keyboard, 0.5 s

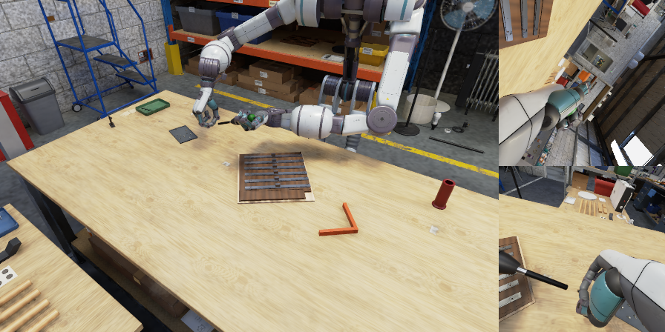R -184 716 1267, 35 94 -4, -74 25 -62, 0, tips 24 50 133, 28 65 135, 9 54 84. L -50 549 1120, -52 -83 -22, 39 -46 80, 0, tips 85 -116 98, 31 -59 99, 7 -53 92. Base. Camera 844, -2 60 80, 100 3 0

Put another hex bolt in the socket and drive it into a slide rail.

R> d13 r8 s10
